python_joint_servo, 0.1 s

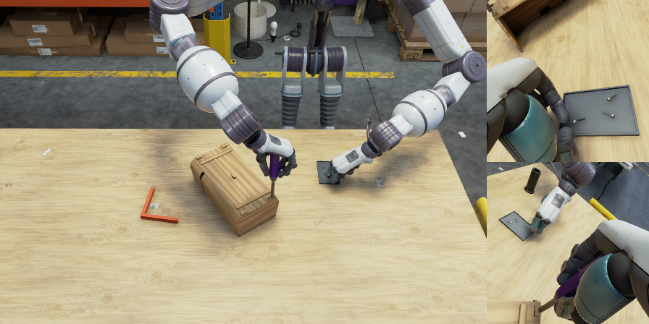R joints 96 47 -106 83 128 -61 -79, 682 -224 249, 1 -3 -100, -17 99 -4, 18, tips 23 38 153, 34 75 154, 9 78 154. L joints 43 40 -65 101 68 -54 -19, 511 43 22, -16 0 -99, -36 93 6, 0, tips 24 -43 133, 27 -73 135, 9 -54 93. Torso joints 566. Base. Camera 1587 -331 1260, -68 1 -73, 1 100 1
right.servo_j([1.684, 0.827, -1.859, 1.443, 2.228, -1.069, -1.383])
right.gripper.move(0.018)
right.move_thumb(0.023, 0.038, 0.153)
right.move_index(0.034, 0.075, 0.154)
right.move_middle(0.009, 0.078, 0.154)
left.servo_j([0.756, 0.700, -1.135, 1.760, 1.187, -0.942, -0.331])
left.gripper.move(0.000)
left.move_thumb(0.024, -0.043, 0.133)
left.move_index(0.027, -0.073, 0.135)
left.move_middle(0.009, -0.054, 0.093)
torso.move(0.566)
base.move(0.000, 0.000, 0.000)

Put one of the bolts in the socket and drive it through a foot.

right.servo_j([1.682, 0.827, -1.860, 1.442, 2.228, -1.067, -1.385])
right.gripper.move(0.003)
right.move_thumb(0.025, 0.071, 0.140)
right.move_index(0.031, 0.062, 0.149)
right.move_middle(0.008, 0.059, 0.145)
left.servo_j([0.758, 0.699, -1.135, 1.760, 1.187, -0.943, -0.331])
left.move_index(0.027, -0.072, 0.135)
